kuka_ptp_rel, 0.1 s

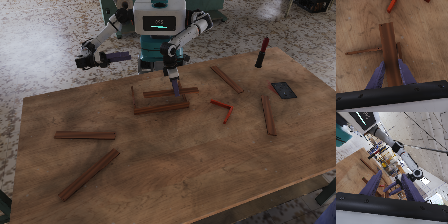R joints 36 48 -22 89 148 -80 -118, 445 -157 989, -11 99 11, 69 0 72, 62. L joints 111 5 -119 53 115 -90 -37, 581 113 858, -1 18 -98, 98 20 3, 41. Torso joints 211. Base. Camera 1585 96 1693, -71 -2 -70, -3 100 0

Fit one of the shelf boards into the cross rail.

R: PTP_REL {A1 -1.46, A2 1.05, A3 1.08, A4 1.12, A5 0.41, A6 0.81, A7 -0.09}
L: PTP_REL {A1 -0.13, A2 -0.55, A3 0.31, A4 -0.29, A5 -0.19, A6 0.15, A7 0.07}
L: GRIP(31.4)
SET_base({forward 0.0, left -0.1, turn_left -2.49})
